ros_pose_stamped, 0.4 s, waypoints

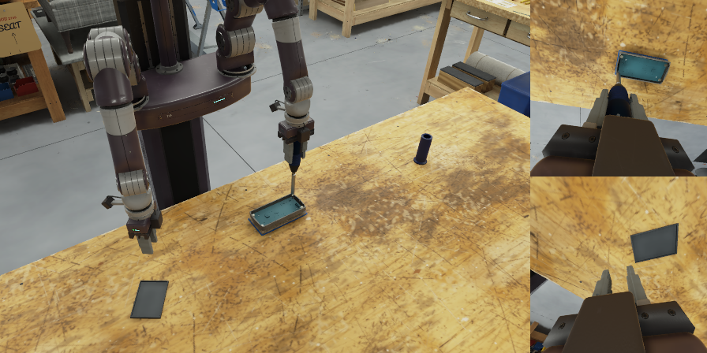R 432 -300 872, -1 0 -100, 80 -60 -1, 30. L 416 180 958, 0 0 -100, 0 -100 0, 37. Base. Camera 1256 -453 1767, -65 41 -65, 53 85 0
right_pose: {position: {x: 0.4319, y: -0.2997, z: 0.8722}, orientation: {x: -0.895, y: -0.447, z: 0.005, w: 0.003}}
right_gripper: {position: 0.0298}
left_pose: {position: {x: 0.4159, y: 0.1798, z: 0.9578}, orientation: {x: 1.000, y: -0.001, z: 0.002, w: 0.001}}
left_gripper: {position: 0.0370}
base: {forward: 0.0000, left: 0.0000, turn_left: 0.000}

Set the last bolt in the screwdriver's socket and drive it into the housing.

right_pose: {position: {x: 0.4317, y: -0.2996, z: 0.8722}, orientation: {x: -0.895, y: -0.447, z: 0.005, w: 0.003}}
left_pose: {position: {x: 0.4155, y: 0.1801, z: 0.9512}, orientation: {x: 1.000, y: -0.001, z: 0.002, w: 0.001}}
left_gripper: {position: 0.0275}
base: {forward: -0.0001, left: -0.0001, turn_left: 0.000}
